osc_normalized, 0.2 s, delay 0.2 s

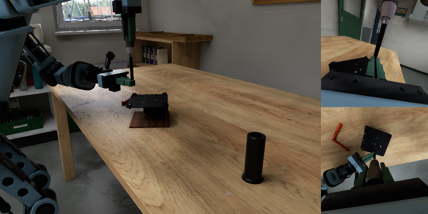R 412 -245 299, 1 1 -100, 0 -100 -1, 35. L 410 -235 142, 29 -96 -2, -96 -29 0, 3. Base. Camera 51 -1098 356, 46 83 -31, 87 -49 -2

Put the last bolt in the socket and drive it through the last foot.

[0.000, 0.000, 0.000, 0.000, 0.000, 0.000, 1.00, 0.004, -0.001, 0.000, 0.000, 0.000, 0.000, 0.90, 0.000, 0.000, 0.000]
